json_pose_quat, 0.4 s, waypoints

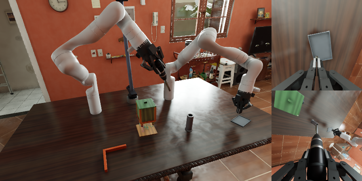R 500 34 452, 14 58 -80, -37 78 50, 36. L 519 615 85, 4 -4 -100, 99 11 4, 2. Camera 1140 -254 665, -87 22 -43, 27 96 -5
{"right": {"position": [0.500, 0.034, 0.452], "rotation": [0.123, -0.157, 0.936, 0.288], "gripper": 0.036}, "left": {"position": [0.519, 0.615, 0.085], "rotation": [0.027, 0.668, 0.743, -0.001], "gripper": 0.002}}

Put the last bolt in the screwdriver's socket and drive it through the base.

{"right": {"position": [0.500, 0.034, 0.453], "rotation": [0.120, -0.157, 0.937, 0.287], "gripper": 0.000}, "left": {"position": [0.508, 0.546, 0.111], "rotation": [0.092, 0.805, 0.586, -0.007], "gripper": 0.001}}
